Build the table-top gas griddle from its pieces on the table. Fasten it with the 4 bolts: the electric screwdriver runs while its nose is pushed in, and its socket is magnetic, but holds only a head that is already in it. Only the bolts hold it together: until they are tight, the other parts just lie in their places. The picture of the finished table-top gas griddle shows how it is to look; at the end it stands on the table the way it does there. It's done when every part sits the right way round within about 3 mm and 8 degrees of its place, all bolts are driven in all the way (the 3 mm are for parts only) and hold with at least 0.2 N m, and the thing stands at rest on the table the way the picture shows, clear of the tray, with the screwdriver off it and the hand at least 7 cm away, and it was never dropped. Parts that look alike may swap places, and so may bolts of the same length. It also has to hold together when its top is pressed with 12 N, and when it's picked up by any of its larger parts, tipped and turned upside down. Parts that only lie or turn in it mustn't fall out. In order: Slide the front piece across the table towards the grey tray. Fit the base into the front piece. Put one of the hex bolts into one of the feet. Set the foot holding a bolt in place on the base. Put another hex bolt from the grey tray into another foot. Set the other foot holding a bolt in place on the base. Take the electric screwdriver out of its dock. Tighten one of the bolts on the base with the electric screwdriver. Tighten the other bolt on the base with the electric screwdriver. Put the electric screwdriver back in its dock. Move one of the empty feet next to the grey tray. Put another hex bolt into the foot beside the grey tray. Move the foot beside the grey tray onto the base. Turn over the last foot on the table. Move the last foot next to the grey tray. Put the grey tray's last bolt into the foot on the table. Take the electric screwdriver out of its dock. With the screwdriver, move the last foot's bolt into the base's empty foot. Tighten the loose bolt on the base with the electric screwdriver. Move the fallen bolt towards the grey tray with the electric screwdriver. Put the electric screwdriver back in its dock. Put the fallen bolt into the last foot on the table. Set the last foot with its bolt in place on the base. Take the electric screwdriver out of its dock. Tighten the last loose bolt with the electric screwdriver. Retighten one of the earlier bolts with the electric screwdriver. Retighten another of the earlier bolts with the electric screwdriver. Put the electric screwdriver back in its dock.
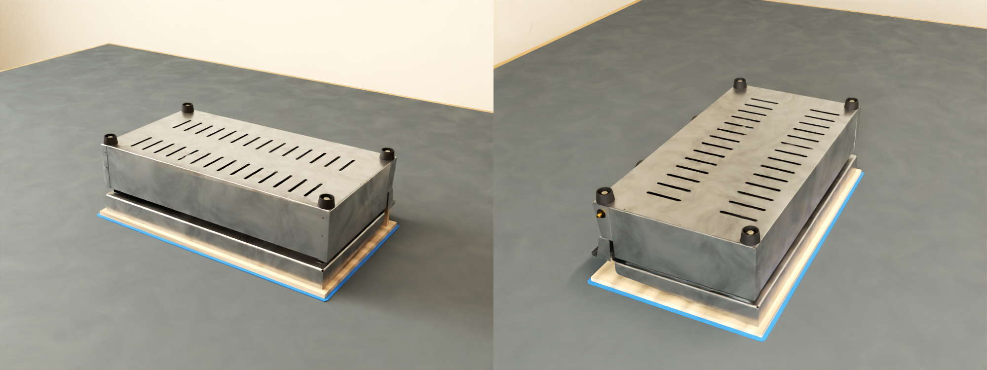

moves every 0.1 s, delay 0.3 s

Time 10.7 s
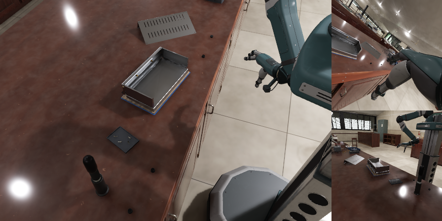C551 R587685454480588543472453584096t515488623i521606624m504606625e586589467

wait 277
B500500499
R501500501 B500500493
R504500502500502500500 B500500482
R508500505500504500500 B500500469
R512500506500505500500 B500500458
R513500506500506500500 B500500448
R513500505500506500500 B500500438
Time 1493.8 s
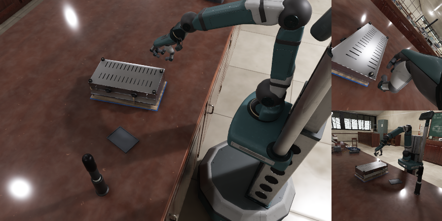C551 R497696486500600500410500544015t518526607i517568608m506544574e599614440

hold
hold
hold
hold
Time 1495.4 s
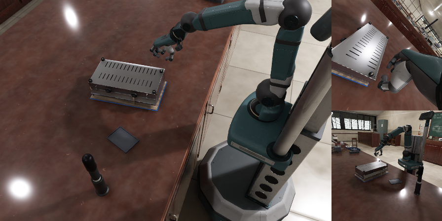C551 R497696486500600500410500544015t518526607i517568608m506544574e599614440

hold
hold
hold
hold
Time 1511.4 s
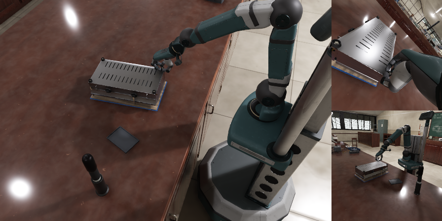C551 R496711483500600500409500541000t518537606i519557608m506543574e593615443

hold
hold
hold
hold
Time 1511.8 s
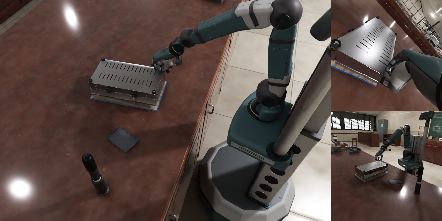C551 R496711483500600500409500541000t518537606i519557608m506543574e593615443

hold
hold
hold
hold
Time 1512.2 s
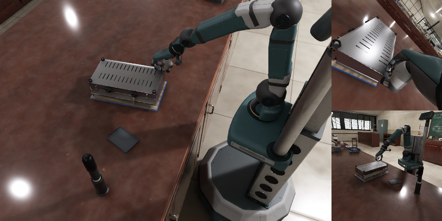C551 R496711483500600500409500541000t518537606i519557608m506543574e593615443

hold
hold
hold
hold
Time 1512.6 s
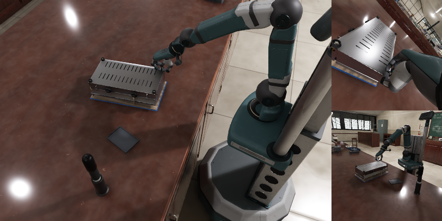C551 R496711483500600500409500541000t518537606i519557608m506543574e593615443

hold
hold
hold
hold
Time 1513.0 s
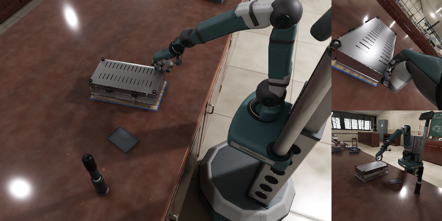C551 R496711483500600500409500541000t518537606i519557608m506543574e593615443

hold
hold
hold
hold
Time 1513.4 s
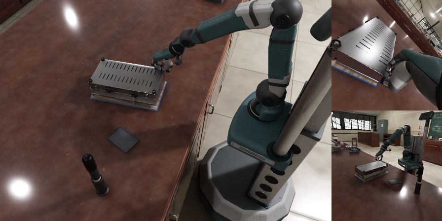C551 R496711483500600500409500541000t518537606i519557608m506543574e593615443

hold
hold
hold
hold
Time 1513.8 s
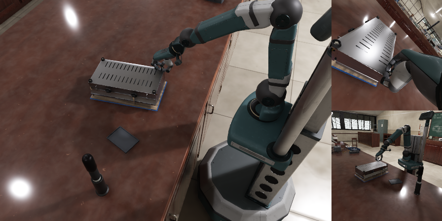C551 R496711483500600500409500541000t518537606i519557608m506543574e593615443

hold
hold
hold
hold
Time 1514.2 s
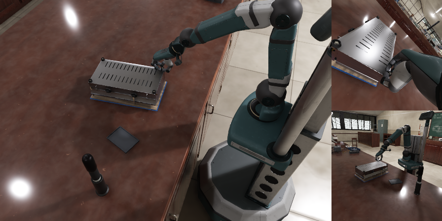C551 R496711483500600500409500541000t518537606i519557608m506543574e593615443

hold
hold
hold
R499499498
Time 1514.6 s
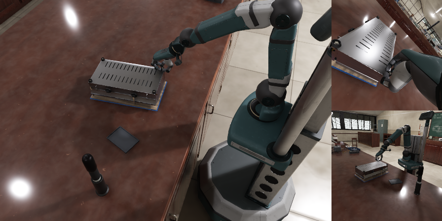C551 R496711483500600500409500541000t518537606i519557608m506543574e593615443

R498498495500499500500
R498492492500498500500
R498483492
R498475492500498500500
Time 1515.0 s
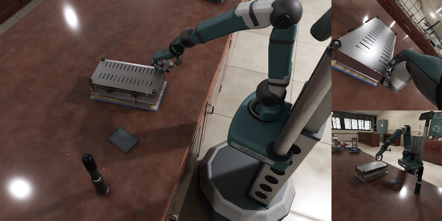C551 R495711482500600500408500540000t518537606i519557608m506543574e593615443

R497471492
R497474494500499500500
R499479496500499500500
R499487497
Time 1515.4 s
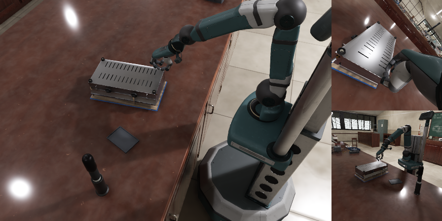C551 R494702479500600500407500538000t518537606i519557608m506543574e598614441

R500494498
hold
R500500500
hold
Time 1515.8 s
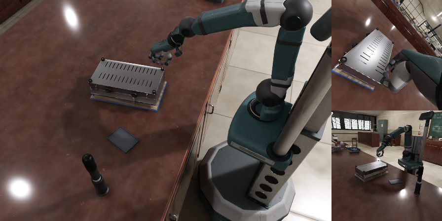C551 R494696477500600500407499537000t518537606i519557608m506543574e600614440

hold
hold
hold
hold
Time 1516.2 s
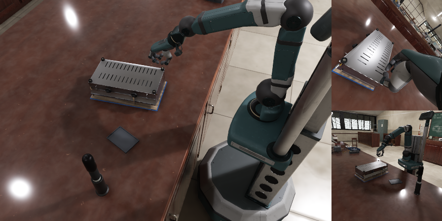C551 R494696477500600500407500537000t518537606i519557608m506543574e600614440

hold
hold
hold
hold
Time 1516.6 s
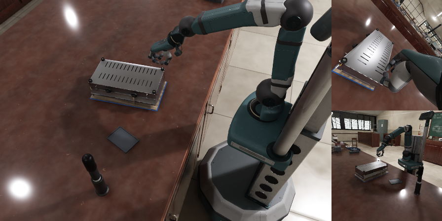C551 R494696477500600500407500537000t518537606i519557608m506543574e600614440

hold
hold
hold
hold
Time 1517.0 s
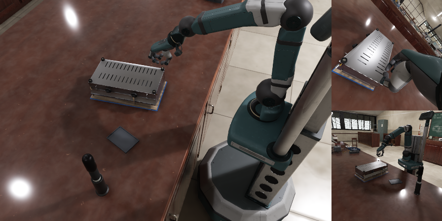C551 R494696477500600500407500537000t518537606i519557608m506543574e600614440

hold
hold
hold
hold
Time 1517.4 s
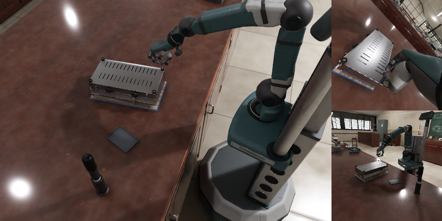C551 R494696477500600500407500537000t518537606i519557608m506543574e600614440

hold
hold
hold
hold
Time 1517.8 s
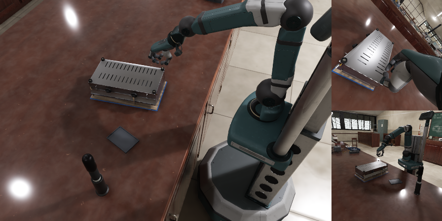C551 R494696477500600500407500537000t518537606i519557608m506543574e600614440

hold
hold
hold
hold
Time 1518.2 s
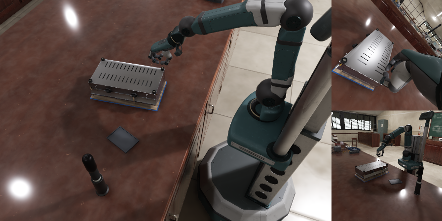C551 R494696477500600500407500537000t518537606i519557608m506543574e600614440

hold
hold
hold
hold
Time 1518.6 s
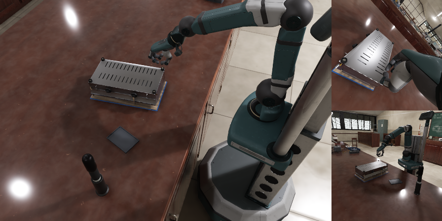C551 R494696477500600500407500537000t518537606i519557608m506543574e600614440

hold
hold
hold
hold
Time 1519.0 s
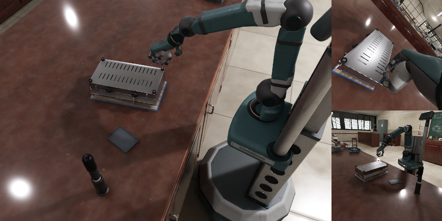C551 R494696477500600500407500537000t518537606i519557608m506543574e600614440

hold
hold
hold
hold
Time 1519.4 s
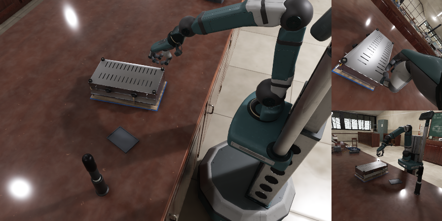C551 R494696477500600500407500537000t518537606i519557608m506543574e600614440

hold
hold
hold
hold
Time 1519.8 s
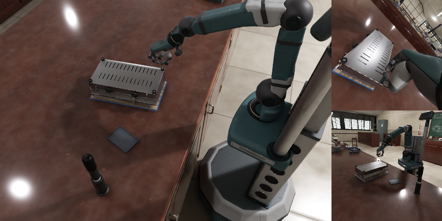C551 R494696477500600500407500537000t518537606i519557608m506543574e600614440

hold
hold
hold
hold
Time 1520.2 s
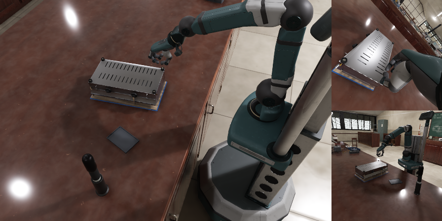C551 R494696477500600500407500537000t518537606i519557608m506543574e600614440

hold
hold
hold
hold
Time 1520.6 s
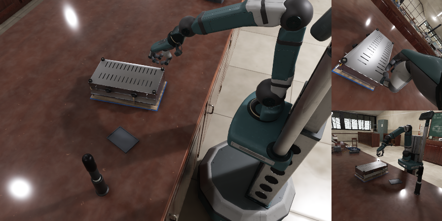C551 R494696477500600500407500537000t518537606i519557608m506543574e600614440

hold
hold
hold
hold
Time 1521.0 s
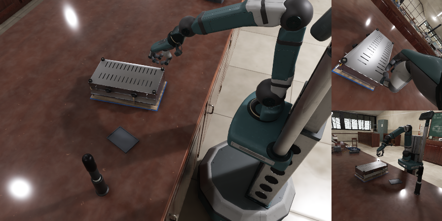C551 R494696477500600500407500537000t518537606i519557608m506543574e600614440

hold
hold
hold
hold
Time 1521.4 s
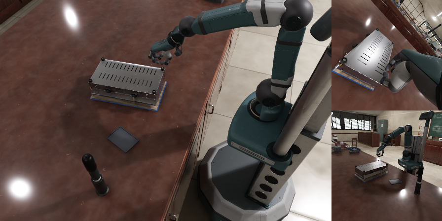C551 R494696477500600500407500537000t518537606i519557608m506543574e600614440

hold
hold
hold
hold
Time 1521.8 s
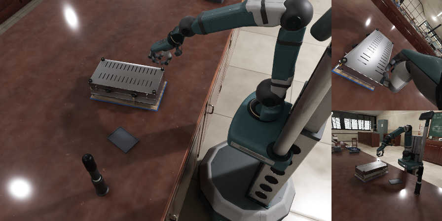C551 R494696477500600500407500537000t518537606i519557608m506543574e600614440

hold
hold
hold
hold
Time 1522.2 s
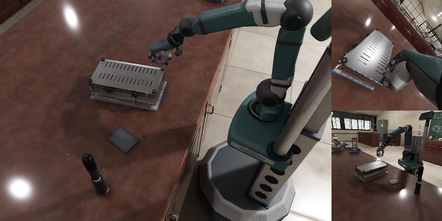C551 R494696477500600500407500537000t518537606i519557608m506543574e600614440

hold
hold
hold
hold
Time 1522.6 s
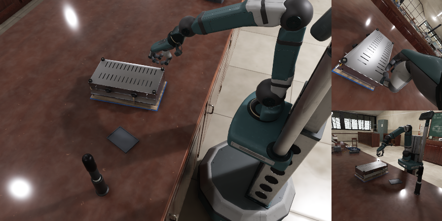C551 R494696477500600500407500537000t518537606i519557608m506543574e600614440

hold
hold
Rt500499501i499502502m500500501
Rt500491510i498511511m500501512
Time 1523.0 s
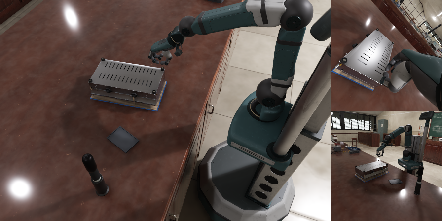C551 R494696477500600500407500537000t518537606i519557608m506543574e600614440

Rt500474517i499529517m499509531
Rt501461515i501540512m498537546
Rt498463506i504534503m498559536
Ri503515500m499551517
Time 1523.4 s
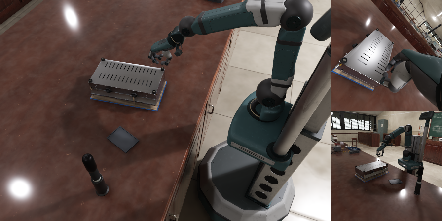C551 R494696477500600500407500537009t518531613i517565617m506543582e600614440

Rt498489498i503506499m500528502
Rt499496499
Ri501502499
Rm500501500
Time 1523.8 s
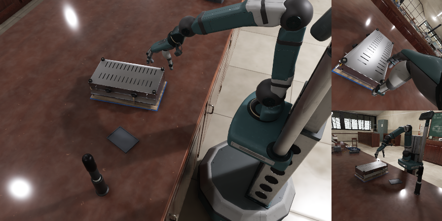C551 R494696477500600500407500537096t516489623i520604625m504603626e600614440

Rm500501500
hold
hold
Rt500503501i500499500m500497500
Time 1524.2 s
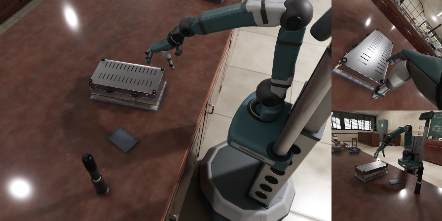C551 R494696477500600500407500537096t515488623i521602625m504606625e600614440

R498499493502496500500t500505501i500498500m500495500
R495498483504491501500t500504501
R492498474506486502500t500503501i500503499m499500500
R491499469508484503500t500512502i500499500m500497500
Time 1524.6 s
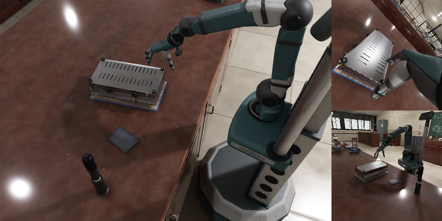C551 R494696477500600501406499535095t515490624i521597627m504603625e600614440

R491499467508483504500t500523502i500493501m500493500
R491498466509483504500t501533501i500486502m500489501
R491498466509483504500t501523499i500490500m500492500
R491498465508483504500t499480498i501515497m500504500
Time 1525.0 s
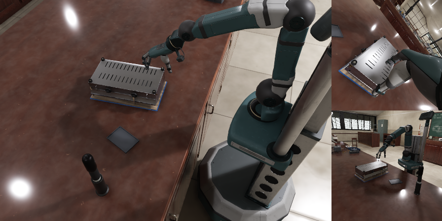C551 R491695467496599510402494517083t515499626i521593628m504600625e602614438

R491498464508483504500i501518496
R491499462509483504500t499476498i501517496
R490499462509483505500i500509497
R491498462509483506500
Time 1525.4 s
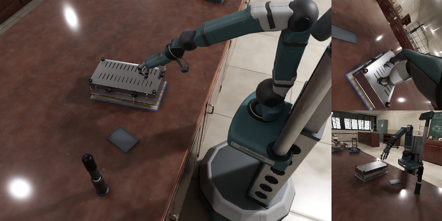C551 R486694453485597521402487488077t515503626i521591628m504597626e604614438

R491497462509483506500
R491498462508484506500
R491499462508484506500
R492500462509484507500
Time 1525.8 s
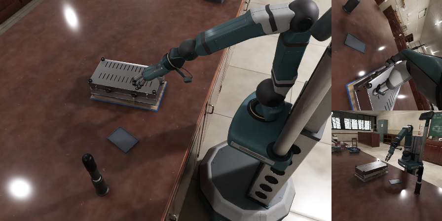C551 R482693440473592528408484465088t515495625i521596627m504599626e603614437

R492501461509484508500
R492501461509484508500
R490500461509484508500
R490499461509485508500
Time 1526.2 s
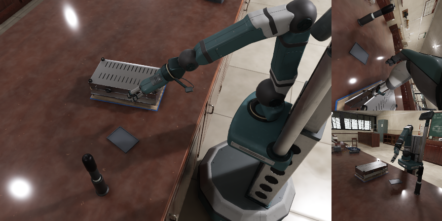C551 R478693425458585532420482443088t515495625i521596627m504599626e601614437

R490499461509485509500
R491500460509485510500
R491499460510485510500
R491498460510486510500
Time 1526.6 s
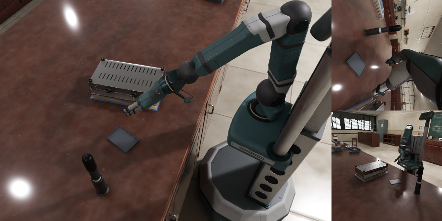C551 R473692410442575532437483425088t515494625i521596627m504599626e595614435

R491498459509487511500
R490499458509487512500
R490500458509487512500
R491500457510488512500
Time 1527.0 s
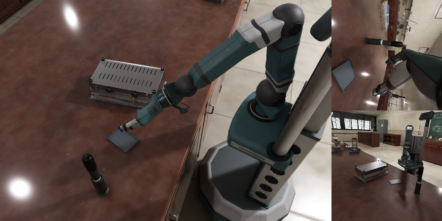C551 R468691392424559527458488410088t515494625i521596627m504599626e589616431

R490500456510488513500
R490500456509488514500
R489500455509489514500
R489499456509490515500
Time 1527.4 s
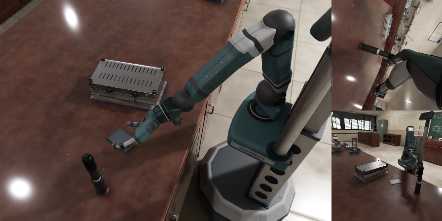C551 R463690375411541520476496403088t515494625i521596627m504599626e581618426

R483499460508492514500
R476500467507494512500
R470500479505498508500
R468499492502501504500
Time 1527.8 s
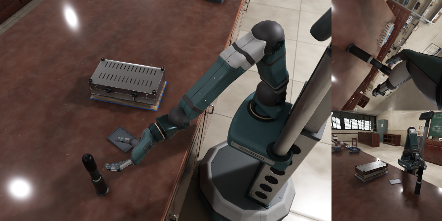C551 R458689359403522512489504401088t515494625i521596627m504599626e572623417

R468499501501502501500
R468500504500503500500
R469500505500503500500
R469499505500503500500
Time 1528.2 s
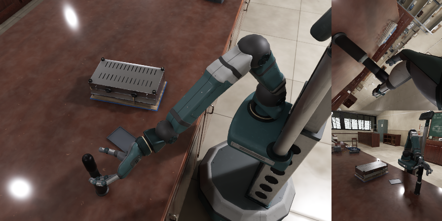C551 R445689352401512511490509401088t515494625i521596627m504599626e563630412

R473499505500503501500
R478500505
R487500503
R495500501
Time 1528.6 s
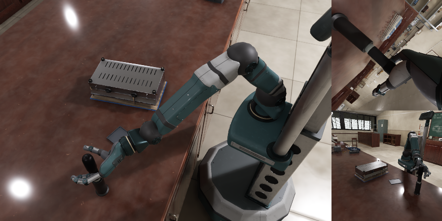C551 R432689354402513516485509401088t515494625i521596627m504599626e555635411

hold
hold
hold
Ri500504499
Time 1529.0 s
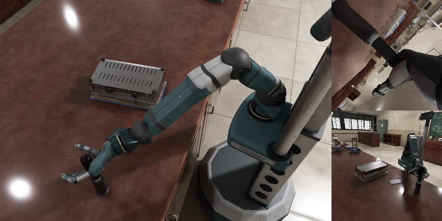C551 R428689355402512517484509402088t515494625i521596627m504599626e553637411

R500500500500500500500t504510501i501482498m500492499
Rt511530500i500451480m501468490
Rt516551491i499447453m501446465
Rt514556480i499472440m501454446
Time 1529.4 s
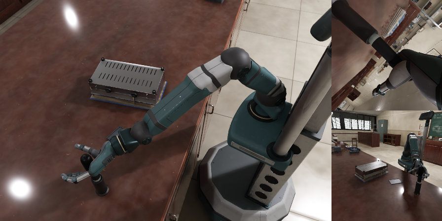C551 R428689355402512517484509402088t515495625i521596627m504599626e553637411

Rt507540479i500495460m501477456
Rt503516487m500495477
Rt503509491i501505489
R500500500500500500500t500506496i500505487m500501489
